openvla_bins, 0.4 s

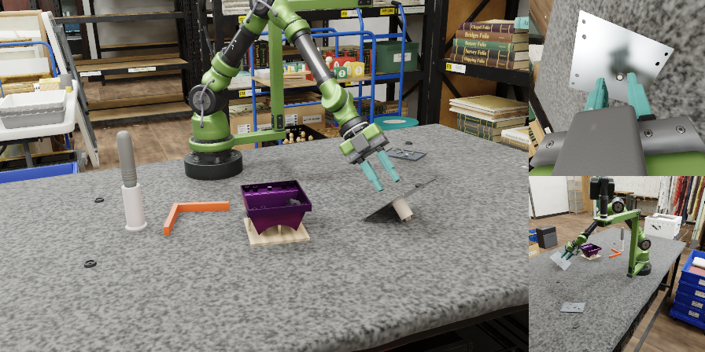R 269 12 1081, 47 85 -23, -78 52 35, 30. Camera 467, -4 -94 -34

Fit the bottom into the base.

134 139 130 128 130 129 68
